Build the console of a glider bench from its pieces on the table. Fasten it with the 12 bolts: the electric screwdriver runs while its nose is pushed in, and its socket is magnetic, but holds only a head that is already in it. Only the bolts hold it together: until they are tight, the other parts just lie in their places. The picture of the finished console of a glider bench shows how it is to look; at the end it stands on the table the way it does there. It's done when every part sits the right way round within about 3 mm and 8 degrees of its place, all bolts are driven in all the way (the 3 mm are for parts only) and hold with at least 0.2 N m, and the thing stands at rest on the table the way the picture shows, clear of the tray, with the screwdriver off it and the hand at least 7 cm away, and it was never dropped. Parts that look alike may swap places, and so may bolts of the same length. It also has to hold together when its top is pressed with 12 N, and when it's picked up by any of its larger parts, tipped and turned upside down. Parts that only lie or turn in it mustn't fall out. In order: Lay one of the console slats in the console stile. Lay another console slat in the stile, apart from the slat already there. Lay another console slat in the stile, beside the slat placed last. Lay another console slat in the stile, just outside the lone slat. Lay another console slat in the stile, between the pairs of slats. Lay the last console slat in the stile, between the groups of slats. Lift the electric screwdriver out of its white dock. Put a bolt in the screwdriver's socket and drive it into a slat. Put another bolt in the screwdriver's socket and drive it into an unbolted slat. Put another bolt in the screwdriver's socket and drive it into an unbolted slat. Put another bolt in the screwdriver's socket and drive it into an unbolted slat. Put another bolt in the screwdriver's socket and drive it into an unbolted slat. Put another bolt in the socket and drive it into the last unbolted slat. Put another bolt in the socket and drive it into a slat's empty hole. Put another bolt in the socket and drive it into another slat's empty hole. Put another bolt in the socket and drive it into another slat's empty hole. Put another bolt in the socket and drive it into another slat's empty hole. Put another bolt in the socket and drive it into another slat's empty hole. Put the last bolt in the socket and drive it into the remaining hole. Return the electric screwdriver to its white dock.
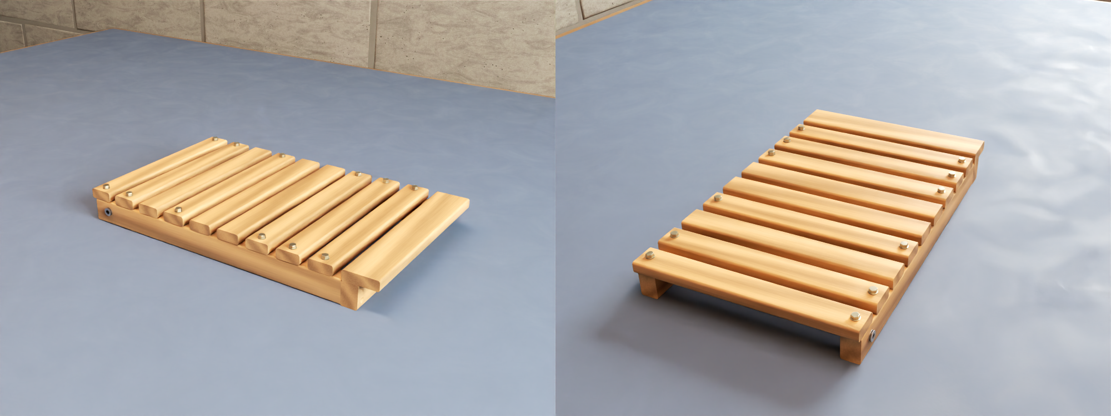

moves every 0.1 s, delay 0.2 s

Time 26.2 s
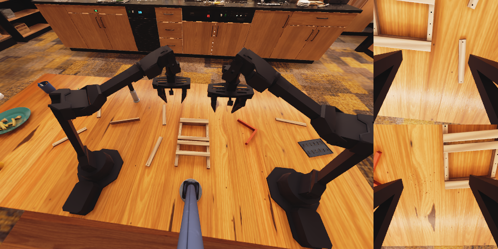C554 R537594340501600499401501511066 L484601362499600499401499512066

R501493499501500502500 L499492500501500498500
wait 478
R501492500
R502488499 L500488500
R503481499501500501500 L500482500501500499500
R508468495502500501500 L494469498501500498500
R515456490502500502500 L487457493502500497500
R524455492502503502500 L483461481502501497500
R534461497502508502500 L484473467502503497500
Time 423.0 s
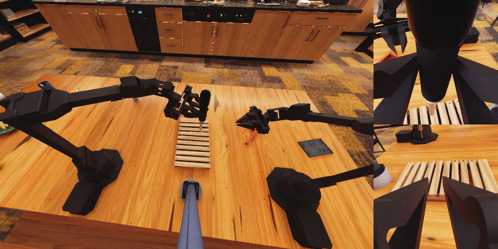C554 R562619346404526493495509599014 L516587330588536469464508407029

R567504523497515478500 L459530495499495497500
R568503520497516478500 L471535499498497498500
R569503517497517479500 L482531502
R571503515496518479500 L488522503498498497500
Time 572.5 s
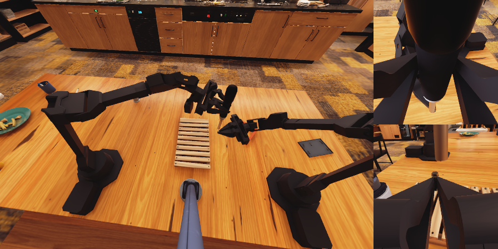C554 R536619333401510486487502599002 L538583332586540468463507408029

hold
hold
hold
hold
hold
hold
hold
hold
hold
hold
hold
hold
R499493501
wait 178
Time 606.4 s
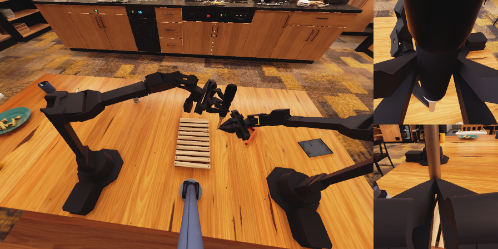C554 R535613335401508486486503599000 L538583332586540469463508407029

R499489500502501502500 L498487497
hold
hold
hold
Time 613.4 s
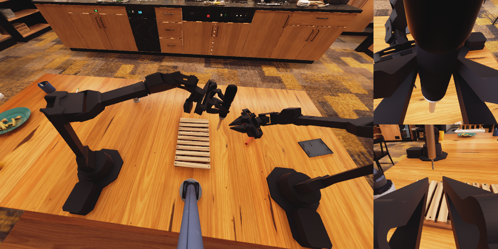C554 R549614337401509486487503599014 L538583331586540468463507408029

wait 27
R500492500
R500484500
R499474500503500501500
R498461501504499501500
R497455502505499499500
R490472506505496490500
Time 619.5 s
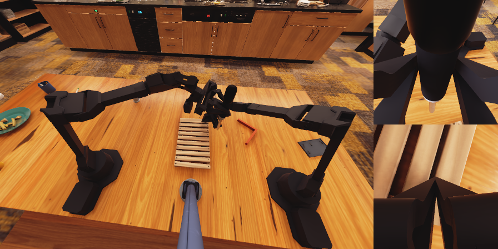C554 R524652371449584516476468592000 L538583331586541468463507408029

R500497502
R500497501500500501500
R500498501
R501499500500499500500
R501500500
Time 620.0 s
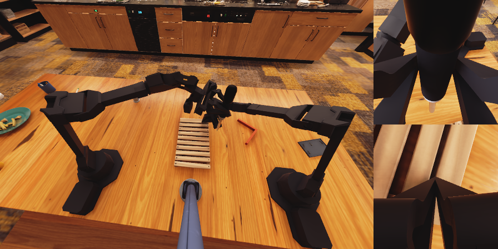C554 R524653371449584516476469592000 L538583332586541468463507408029

hold
R501499500500500500500
hold
hold
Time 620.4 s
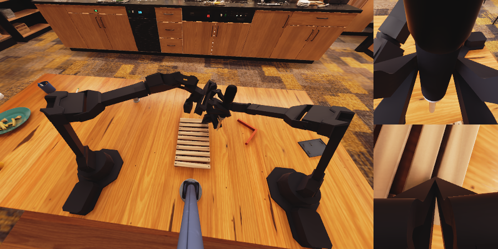C554 R524653371449585515476469592000 L538583332586541468463507408029

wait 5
R501497499
R500494498501500500500
R500493497
R501495495501499500500
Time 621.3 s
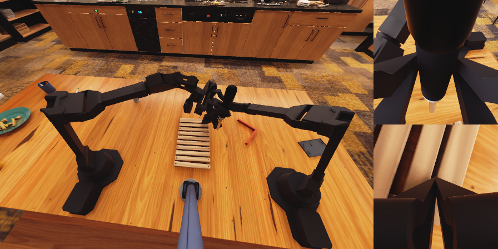C554 R524653371449585515476469592000 L538583332586541468463507408029

R502497493500498499500
R503500491
R503501491499498499500
R502501491
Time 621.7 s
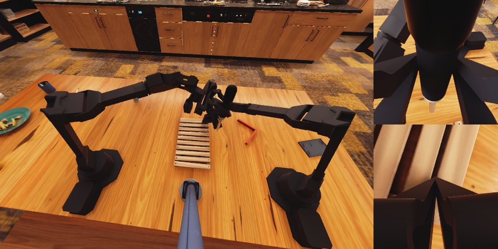C554 R525653371449585515476469592000 L538583332586541468463507408029

hold
hold
hold
hold
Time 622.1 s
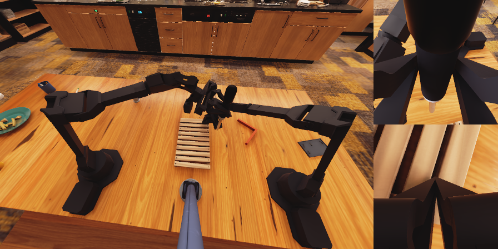C554 R525653370449585515476469592000 L538583332586541468463507408029

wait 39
R502503492499498498500
R502504491
R503505490
R503506489498498497500
R503507489
R503508488
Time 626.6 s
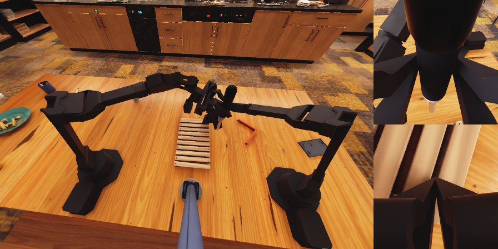C554 R525653370449585515476469592000 L538583332586541468463507408029

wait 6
R503508489497497497500
hold
hold
hold
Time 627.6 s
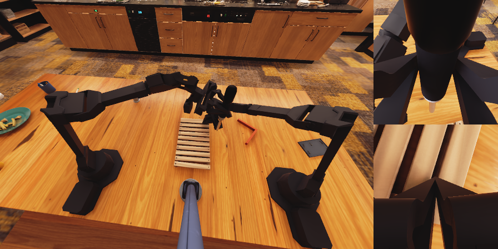C554 R525653370449585516476469592000 L538584332586541468463507408029

hold
hold
hold
hold
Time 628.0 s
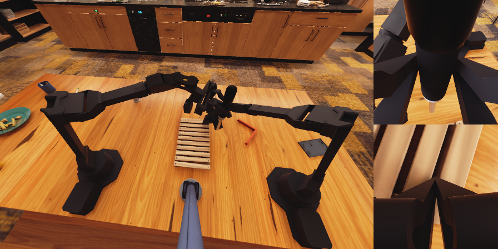C554 R525653369449585515476469592000 L538584332586541468463507408029

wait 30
R501502494499498499500
R497491502501499501500
R496479505503500503500
R495466506
R495457506504501504500
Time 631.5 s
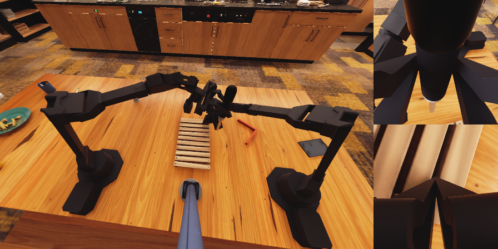C554 R525653369449585515476470592000 L538584332586541468463507408029

R495452506505500504500
R496457505
R496466504
R497476504
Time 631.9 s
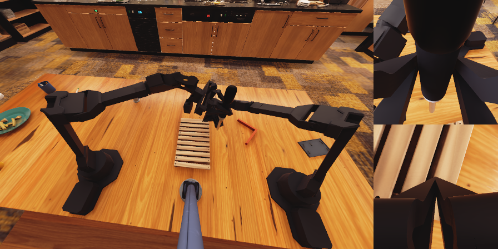C554 R525647370449585515476469592000 L538584332586541468463507408029

R497483503503500502500
R497486503
R497487503502500502500
hold
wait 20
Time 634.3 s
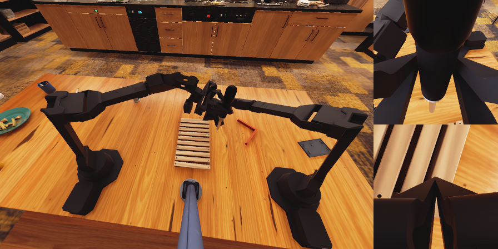C554 R525646370449585515476469592000 L538584332586541468463507408029

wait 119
R497487502
R497476503503500503500
R497464504
R503455508505499502500
R511450513507497501500
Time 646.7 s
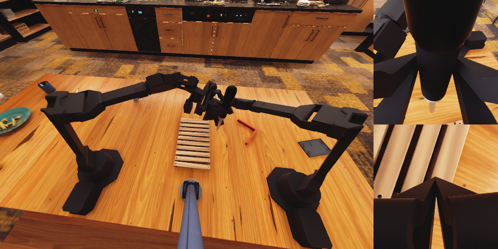C554 R525645370449585515476470592000 L538584332586541468463507407029

R528459520510495499500 L499475499
R545471526511493496500 L500468500
R557480531512492493500 L501469508501498495500
R564485530512492492500 L502479519501496494500
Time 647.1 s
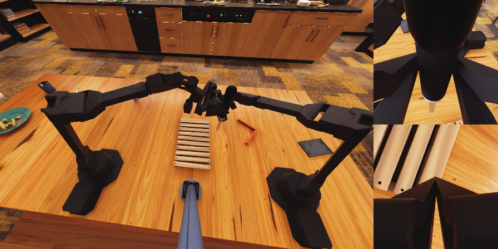C554 R529638372451585516471467590000 L538583332586541468463507407029

R567486529512491491500 L502500532500494496500
R567484527512490491500 L501517543500491497500
R568484524511489490500 L499527550499489497500
R569483521510490490500 L498533552499489498500
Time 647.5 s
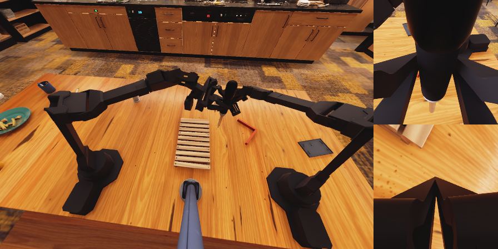C554 R549637382458588520458461582000 L539582336587540471465508407029

R569484517509489490500 L498533550499489498500
R570485514509489490500 L498533547499489498500
R570487510508489490500 L497532538499491497500
R570488507508489489500 L497530528
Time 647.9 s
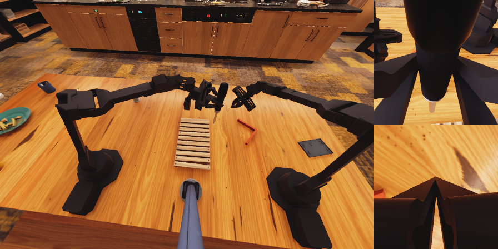C554 R571637388466591523443461572000 L538596353589540481476508403029

R570488503507489489500 L497524518
R570489499506488489500 L498516510499498497500
R571489495505488489500 L499508506
R572489492504488489500 L500503504
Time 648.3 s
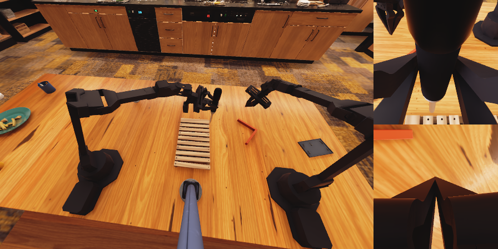C554 R593637390475594524429465561000 L537609362591540486481508402029

R571488489504488489500 L500499503
R570488485503488490517 L500496504
R569489482502487490500 L500493504
R568490478501487490500 L500492504
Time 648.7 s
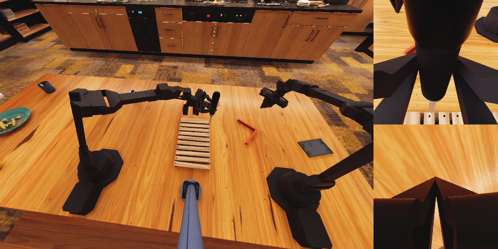C554 R616638387483596522417474549000 L537614362591540486481507402029

R566490475500487490500
R564490471500487491500 L500489502
R561489467499487491500 L500483501501499497500
R559490464498487492500 L500476500502499496500
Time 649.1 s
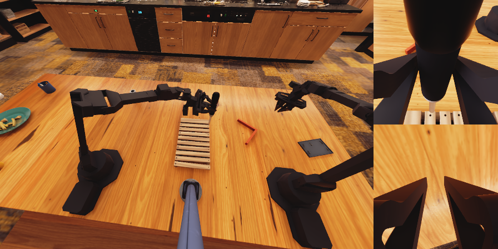C554 R638638381489598518408483536017 L537615363591540486482507402029

R557491460497487492500 L500474500502500495500
R555494456497486493500
R553497453496486494500 L500474499502500495500
R551500451496486495500
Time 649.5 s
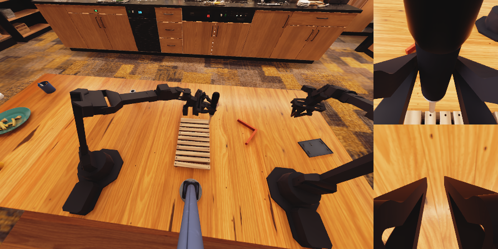C554 R656638369495599512402492520017 L537615363591540486482507402029

R547502449496486495500 L500474499
R544506449496487496500
R533519456496490497500
R522534467497494499500
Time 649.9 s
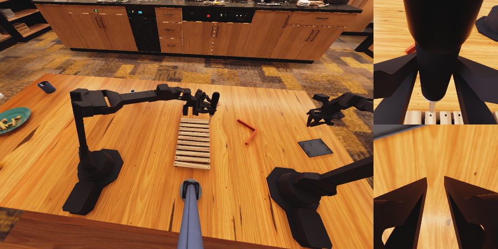C554 R672641353497600505400497503017 L537615363591539486482507402029

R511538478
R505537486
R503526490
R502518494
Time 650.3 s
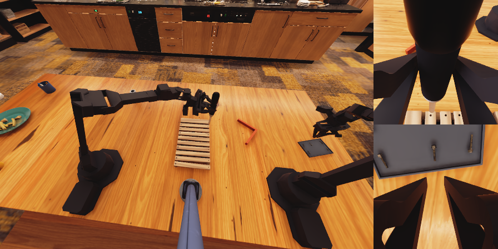C554 R679651342498600501400498496017 L537615363591539486482507402029

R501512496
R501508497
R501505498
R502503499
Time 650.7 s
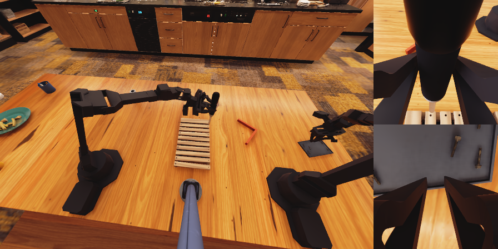C554 R679658340498600501400498496017 L537615363591539486482507402029

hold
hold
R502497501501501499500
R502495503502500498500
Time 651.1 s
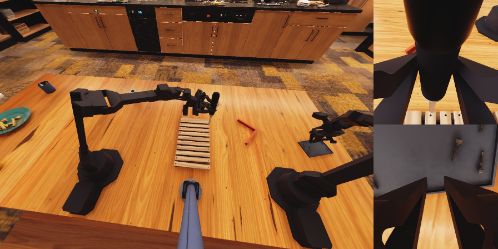C554 R679659340498600501400498496017 L537615363591539486482507402029

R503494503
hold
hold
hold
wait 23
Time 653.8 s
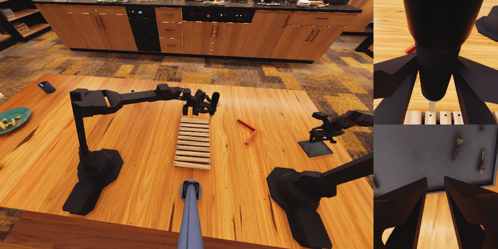C554 R679659340498600501400498496017 L537615363591539486482507402029

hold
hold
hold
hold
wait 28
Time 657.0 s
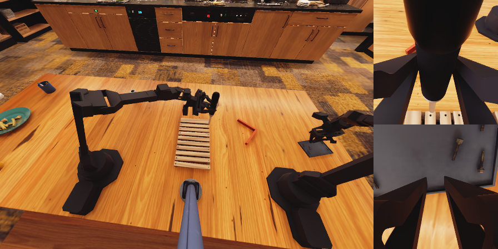C554 R679659340498600501400498496017 L537615363591539486482507402029

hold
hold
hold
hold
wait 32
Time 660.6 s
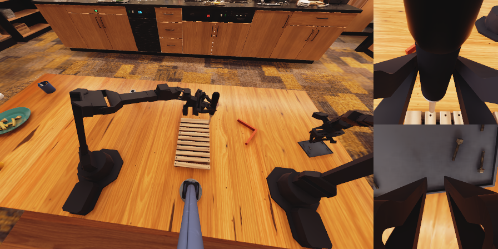C554 R679659340498600501400498496017 L537614363591539486482507402029

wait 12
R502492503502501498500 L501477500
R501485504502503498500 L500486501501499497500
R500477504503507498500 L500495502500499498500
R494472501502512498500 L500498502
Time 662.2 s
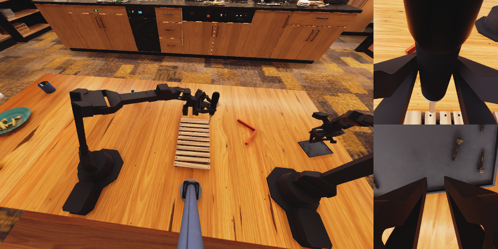C554 R679659340498600501400498497017 L537614363591539486482507402029

R491472498502517498500 L500500502
R489478495502520499500 L499498503
R489489492501518499500 L499495504
R493502490500513500500 L500493503
